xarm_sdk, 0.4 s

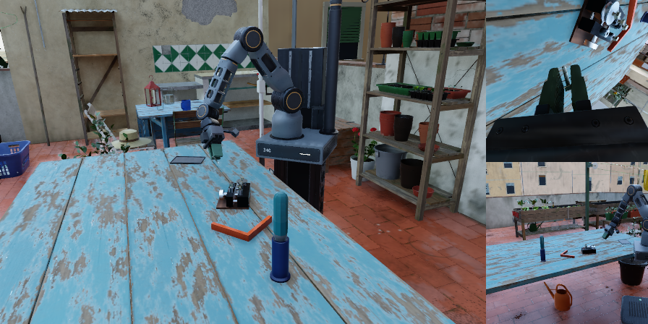R 439 -156 874, 50 46 -74, 32 69 65, 13. Base. Camera 1533 494 1277, -85 -42 -32, -43 90 -3
arm.set_servo_cartesian([438.6, -155.7, 873.8, 138.7, 11.4, 145.1])
arm.set_gripper_position(121)
base.move(0.0, 0.0, 0.0)

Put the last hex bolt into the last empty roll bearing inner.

arm.set_servo_cartesian([459.1, -132.3, 877.2, 143.7, 19.1, 162.4])
arm.set_gripper_position(69)
